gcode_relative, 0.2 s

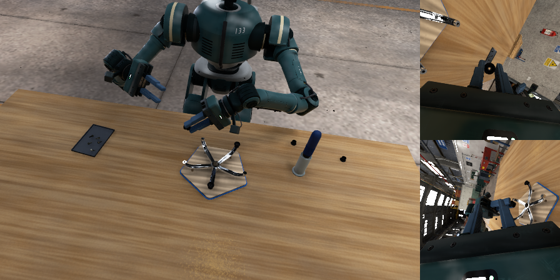R 519 -159 270, 52 85 -11, 36 -34 -87, 32. L 552 -50 180, 27 -80 -54, 21 -49 84, 21. Base. Camera 1185 67 808, -68 -5 -73, -15 99 6

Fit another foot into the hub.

T2 G91 G1 X10.8 Y4.3 Z-18.7 A12.6 B-10.8 C-10.0 S0.2
